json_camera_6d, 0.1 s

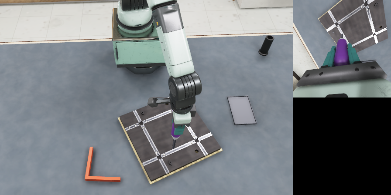R 105 97 981, 0 58 81, -9 -81 58, 34. Camera 1071, 0 -58 -81
{"arm": {"position": [0.105, 0.097, 0.981], "rotation": [-0.996, 0.072, -0.053, -0.089, -0.810, 0.579], "gripper": 0.034}}

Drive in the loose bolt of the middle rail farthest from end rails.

{"arm": {"position": [0.085, 0.108, 0.980], "rotation": [-0.996, 0.071, -0.055, -0.090, -0.809, 0.581], "gripper": 0.025}}
